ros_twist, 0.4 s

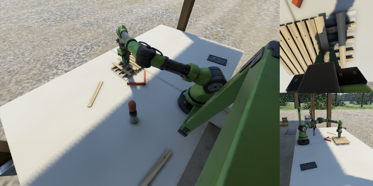R 547 28 812, 0 -1 -100, 4 100 -1, 22. Camera 29 445 1297, 40 -44 -80, -74 -67 0

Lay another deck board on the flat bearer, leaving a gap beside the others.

twist: {linear: {x: 0.003, y: 0.002, z: -0.020}, angular: {x: 0.00, y: 0.00, z: 0.00}}
gripper: {position: 0.012}
